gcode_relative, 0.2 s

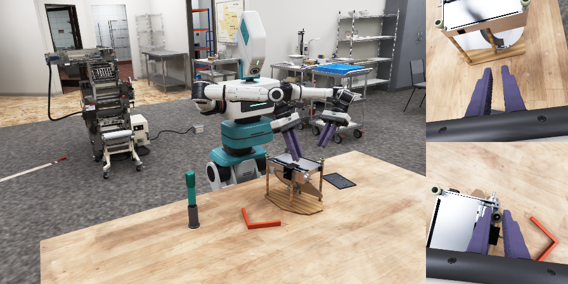R 586 -113 250, 36 14 -92, 27 -96 -4, 19. L 456 145 207, 13 -66 -74, -99 -14 -5, 16. Base. Camera 1533 -942 768, -85 41 -34, 45 89 -5

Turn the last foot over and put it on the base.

T1 G91 G1 X3.2 Y-1.3 Z-5.3 A-2.1 B-0.3 C0.5 S0.3
T2 G91 G1 X5.3 Y20.7 Z-22.6 A8.4 B11.0 C15.8 S16.5
